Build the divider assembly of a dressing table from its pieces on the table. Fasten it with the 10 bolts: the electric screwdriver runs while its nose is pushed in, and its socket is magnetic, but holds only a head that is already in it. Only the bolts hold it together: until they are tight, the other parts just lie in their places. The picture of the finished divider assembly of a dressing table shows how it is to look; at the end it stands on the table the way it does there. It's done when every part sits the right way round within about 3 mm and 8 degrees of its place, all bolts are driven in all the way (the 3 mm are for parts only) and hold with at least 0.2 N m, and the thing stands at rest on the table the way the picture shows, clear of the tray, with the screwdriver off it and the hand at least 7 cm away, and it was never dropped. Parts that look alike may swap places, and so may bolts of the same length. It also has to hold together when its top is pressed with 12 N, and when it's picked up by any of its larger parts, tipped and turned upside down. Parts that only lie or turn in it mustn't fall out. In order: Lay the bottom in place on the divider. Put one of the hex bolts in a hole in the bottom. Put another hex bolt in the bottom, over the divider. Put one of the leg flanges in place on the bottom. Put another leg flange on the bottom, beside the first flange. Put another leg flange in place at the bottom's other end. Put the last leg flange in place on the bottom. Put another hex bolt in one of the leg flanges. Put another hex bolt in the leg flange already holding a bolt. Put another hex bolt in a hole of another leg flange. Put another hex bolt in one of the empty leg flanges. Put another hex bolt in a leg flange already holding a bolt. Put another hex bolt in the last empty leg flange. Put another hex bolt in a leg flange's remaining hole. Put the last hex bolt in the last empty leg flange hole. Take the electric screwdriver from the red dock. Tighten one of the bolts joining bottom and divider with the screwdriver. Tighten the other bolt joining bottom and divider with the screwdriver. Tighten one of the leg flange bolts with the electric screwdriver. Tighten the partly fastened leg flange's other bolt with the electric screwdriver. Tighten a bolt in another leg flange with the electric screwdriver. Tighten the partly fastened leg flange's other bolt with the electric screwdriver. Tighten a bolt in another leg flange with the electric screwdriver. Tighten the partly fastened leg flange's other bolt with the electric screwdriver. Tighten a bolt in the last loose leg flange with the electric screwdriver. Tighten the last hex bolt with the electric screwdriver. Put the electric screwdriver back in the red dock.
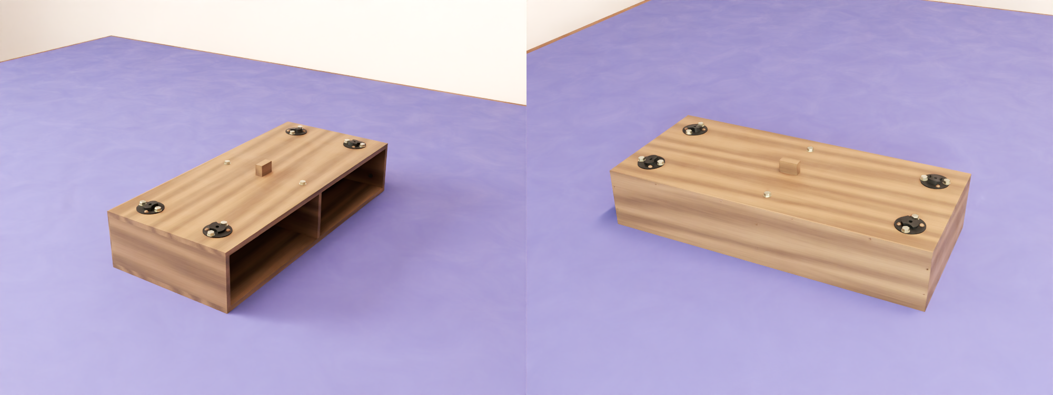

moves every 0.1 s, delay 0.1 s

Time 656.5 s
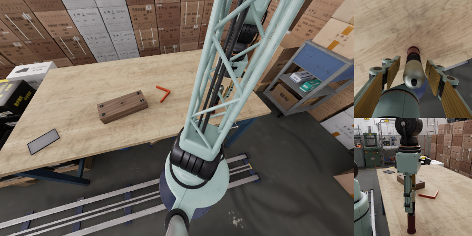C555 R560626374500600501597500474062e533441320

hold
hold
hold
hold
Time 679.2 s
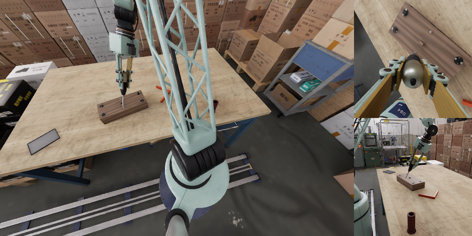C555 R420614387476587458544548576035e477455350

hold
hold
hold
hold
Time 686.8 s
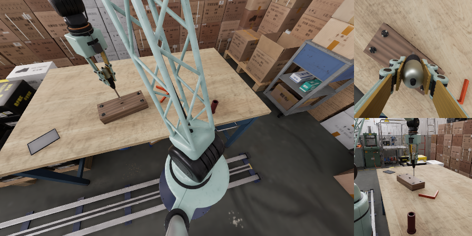C555 R399610392499600501550500587035e464450328

hold
hold
R500499500
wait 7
R501499499
R501500499
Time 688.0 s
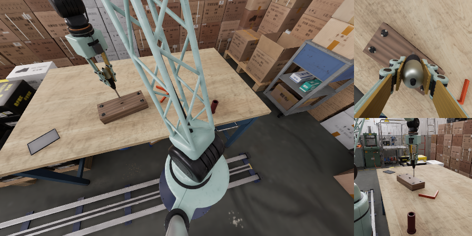C555 R399610392499600501550500587035e464450328

R501501499
R500501500
R500502500
R500502500
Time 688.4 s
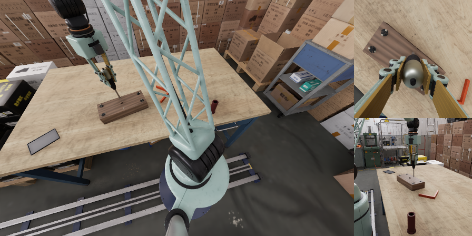C555 R399611391499600501550500587035e464450328

R500502500
R500504500
R500504500
R500504500
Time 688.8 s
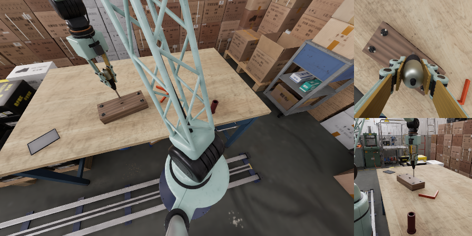C555 R399612391499600501550500587035e463450329

R500503500
hold
hold
hold
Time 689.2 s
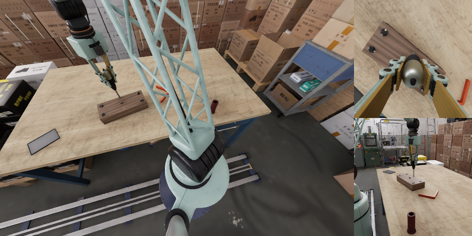C555 R399612391499600501550500587035e463451329

hold
hold
hold
R500503500
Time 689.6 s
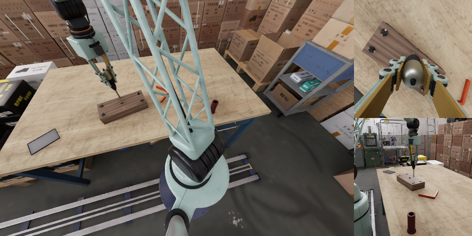C555 R399612391499600501550500587035e463451329

hold
R500503500
hold
R500503500
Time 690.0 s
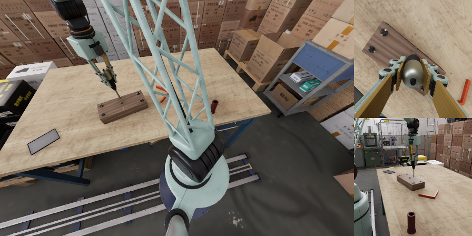C555 R399612391499600501550500587035e463451329

hold
R500503500
hold
R500503500
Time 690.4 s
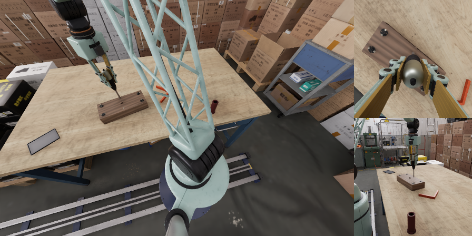C555 R399612391499600501550500587035e463451329

hold
R500503500
hold
R500504500
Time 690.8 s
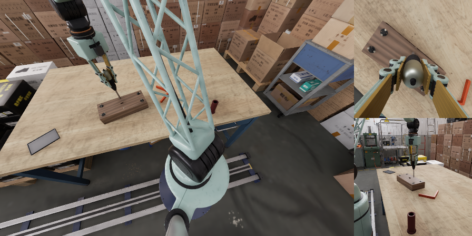C555 R399613391499600501550500587035e463451329

hold
R500503500
hold
hold
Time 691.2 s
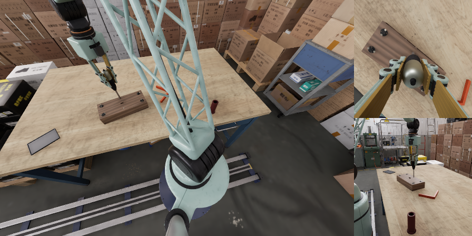C555 R399613391499600501550500587035e463451329

R500503500
hold
R500503500
R500504500
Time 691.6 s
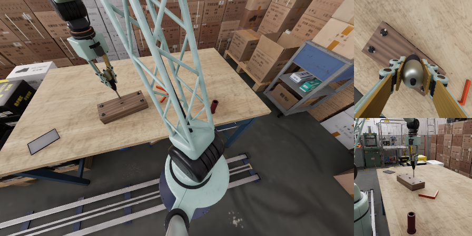C555 R399613391499600501550500587035e463451329

hold
R500503500
hold
hold
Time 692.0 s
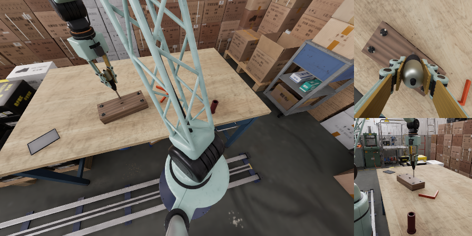C555 R399613391499600501550500587035e462451329

hold
R500504500
hold
R500503500
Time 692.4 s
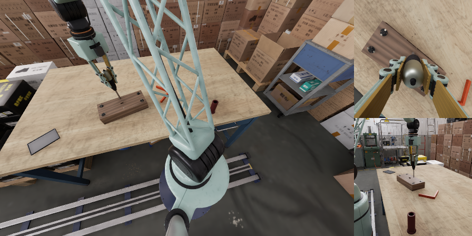C555 R399613392499600501550500587035e462451329

hold
hold
R500504500
hold
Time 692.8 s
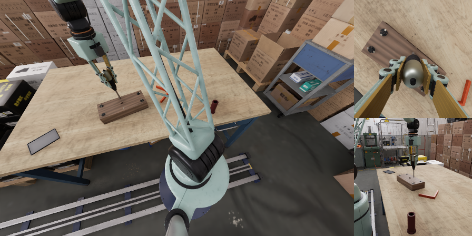C555 R399613392499600501550500587035e462451329

hold
hold
hold
hold
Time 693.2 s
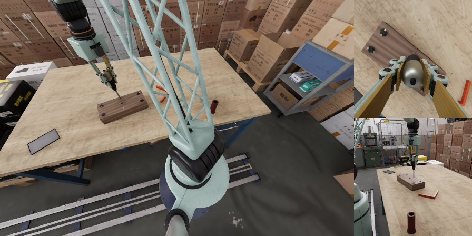C555 R399613392499600501550500587035e462451329

hold
hold
hold
hold
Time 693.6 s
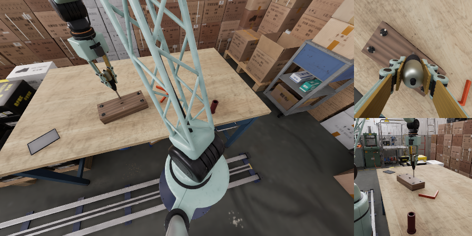C555 R399613392499600501550500587035e462451329

hold
hold
hold
hold
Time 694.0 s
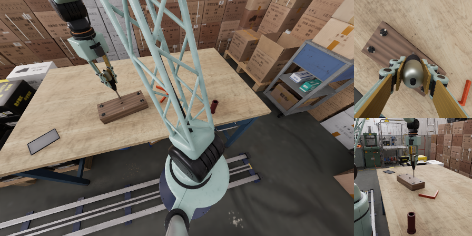C555 R399613392499600501550500587035e462451329

R501503501
R501501502499500500500
R502500503499500501500
R503500504498500501500
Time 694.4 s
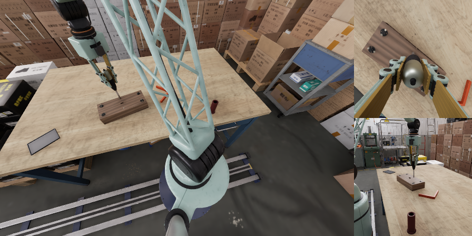C555 R399613392499600499550501587035e463451330

R505500506498500502500
R505502508497501501500
R507502509496501502500
R507503510496500502500
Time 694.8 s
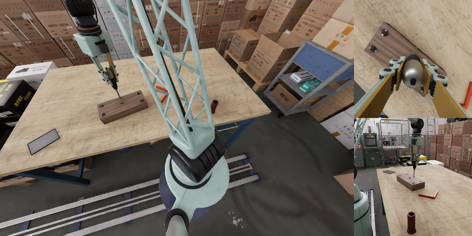C555 R401613395495600493550509586035e464452333

R508503511495500502500
R507503511495500501500
R507503510496500502500
R507504509496500502500
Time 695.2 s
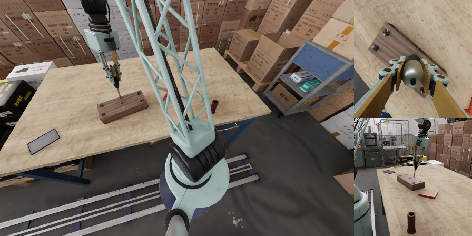C555 R404613399488598481549522584035e467454341

R506504509496500502500
R506504510495500501500
R506505509495500502500
R506505509495500502500
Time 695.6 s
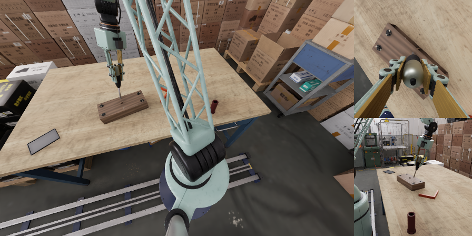C555 R406614403482594472547534582035e468458350

R505505508496500501500
R505505506497500501500
R504505505497500501500
R503504504497500501500
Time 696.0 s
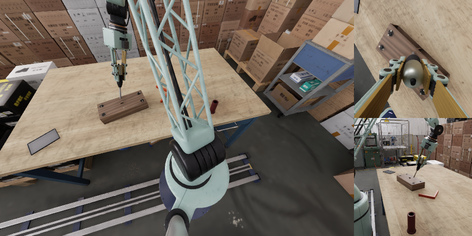C555 R408616406477590463545544578035e470462359

R501502503498500500500
R501501501499500500500
R501501500499500500500
R501500500
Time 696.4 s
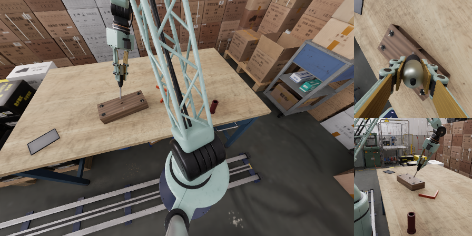C555 R409617408475588460544547576035e470464363

R500498500
R500496499
R500494499
R500493500
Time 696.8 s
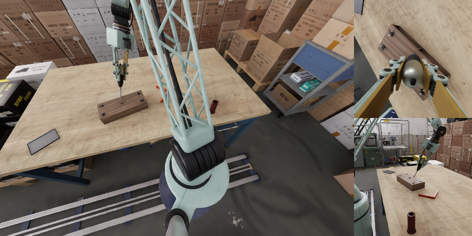C555 R409616407475588460544547576035e470464363

R499494501
hold
hold
R501499500499500501500
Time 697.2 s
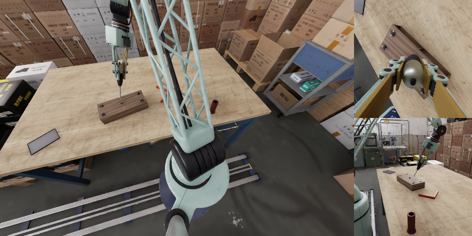C555 R409614408476588459544548576035e470464362

hold
hold
hold
hold
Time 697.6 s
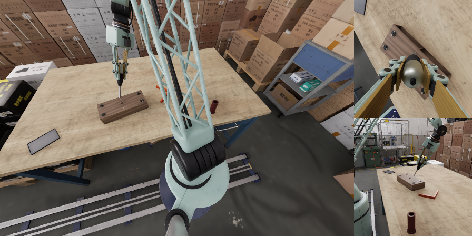C555 R409614408475587458544549575035e471464363

hold
hold
hold
hold
